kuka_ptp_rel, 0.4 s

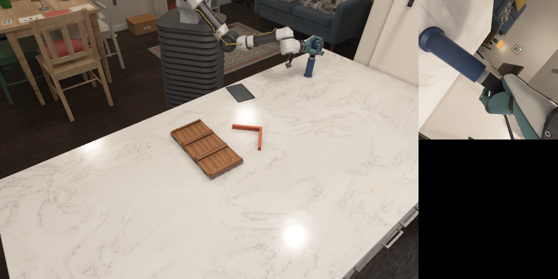R joints 45 9 70 66 -46 -145, 778 -197 160, 100 -5 -8, 4 100 -7, 0, tips 35 62 104, 20 36 70, 6 35 70, -8 31 65, -23 34 55. Torso joints 276. Base. Camera 577 -1737 832, -21 71 -67, 96 27 -1

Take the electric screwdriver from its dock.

PTP_REL {A1 0.49, A2 -0.09, A3 2.58, A4 -2.71, A5 -1.38, A6 3.76}
SET_little({little_x 1.4, little_y 0.9, little_z 0.7})
